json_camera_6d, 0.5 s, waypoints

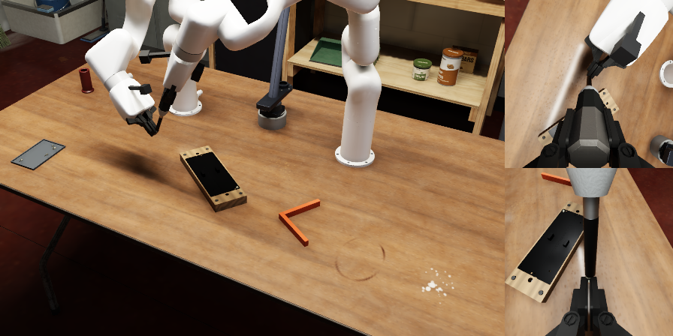R -298 -120 1669, 59 80 -1, -63 46 -63, 2. L -218 -205 1531, -37 57 73, 13 -75 65, 30. Camera 1049, 0 -81 -58
{"right": {"position": [-0.298, -0.120, 1.669], "rotation": [0.504, -0.381, -0.775, -0.628, 0.455, -0.631], "gripper": 0.002}, "left": {"position": [-0.218, -0.205, 1.531], "rotation": [-0.917, -0.341, -0.205, 0.134, -0.748, 0.650], "gripper": 0.030}}

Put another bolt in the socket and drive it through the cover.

{"right": {"position": [-0.298, -0.120, 1.669], "rotation": [0.502, -0.383, -0.775, -0.627, 0.455, -0.632], "gripper": 0.000}, "left": {"position": [-0.218, -0.207, 1.533], "rotation": [-0.902, -0.047, -0.428, -0.217, -0.809, 0.546], "gripper": 0.000}}
